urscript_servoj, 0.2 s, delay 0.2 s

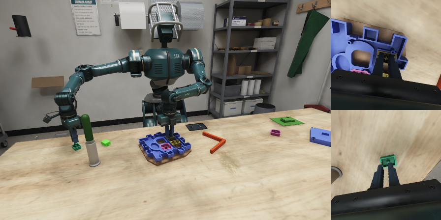R joints 72 73 -86 70 -90 76 52, 448 -551 54, 0 0 -100, -82 -58 0, 13. L joints 66 -8 -74 55 60 -91 72, 498 -86 34, 0 0 -100, -22 98 0, 13. Torso joints 349. Base. Camera 1241 -264 466, -92 20 -35, 22 98 -2
servoj([1.2640, 1.2675, -1.4963, 1.2247, -1.5795, 1.3318, 0.9087]) # right
rq_move(226) # right
servoj([1.1538, -0.1457, -1.2939, 0.9556, 1.0458, -1.5849, 1.2563]) # left
rq_move(226) # left
set_torso([0.349])
set_base([0.000, 0.000, 0.0000])

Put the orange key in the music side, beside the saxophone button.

servoj([1.2585, 1.2891, -1.4959, 1.2474, -1.5782, 1.3271, 0.9185]) # right
servoj([1.1849, -0.1380, -1.2685, 0.9949, 1.0607, -1.6357, 1.2741]) # left
set_base([0.000, 0.000, -0.0002])
